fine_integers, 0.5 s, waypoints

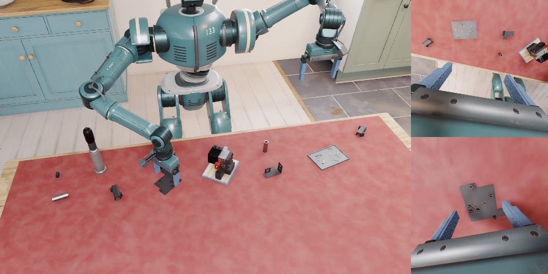R 476 -178 42, 0 0 -100, -76 -65 0, 92. L 394 404 381, 0 0 -100, 0 -100 0, 110. Base. Camera 1341 -159 1029, -73 12 -68, 17 99 -1
47621,-17773,4229,-28517,13153,34,9200,39427,40419,38148,31388,14,36,11000,0,0,0

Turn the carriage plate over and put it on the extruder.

47281,-17703,3015,-28518,13153,34,8500,39418,40413,38153,31388,14,37,11000,1,0,0
